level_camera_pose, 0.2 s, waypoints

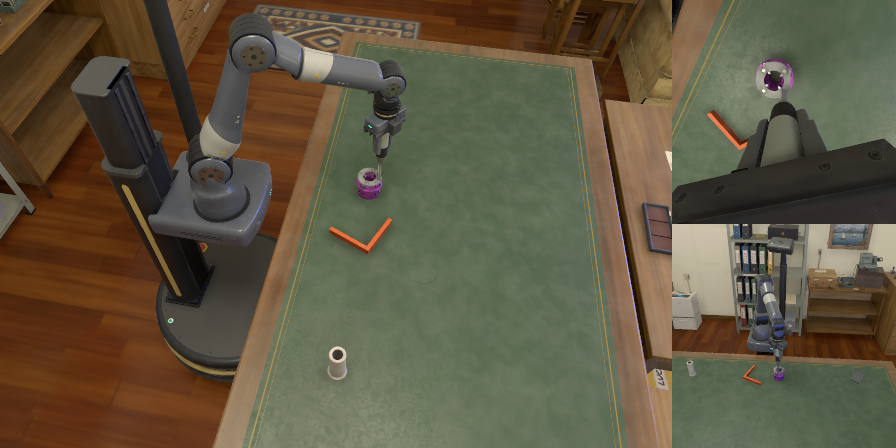R 133 1001 1009, 0 100 0, 74 0 67, 32. Base. Camera 1205, 0 80 59, 100 0 0
R533750502500600500574500567032 B500500500

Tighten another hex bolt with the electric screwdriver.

R533752502500600500575500567000
